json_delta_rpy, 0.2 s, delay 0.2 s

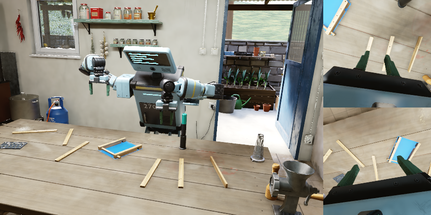R 328 -343 329, 0 0 -100, 0 100 0, 110. L 528 164 243, 0 0 -100, -7 100 0, 44. Base. Camera 1840 442 691, -94 -22 -26, -24 97 3

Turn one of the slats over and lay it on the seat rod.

{"left": {"position": {"x": 19.5, "y": 21.8, "z": -31.1}, "rotation": {"roll": -0.2, "pitch": 0.0, "yaw": 0.8}}}
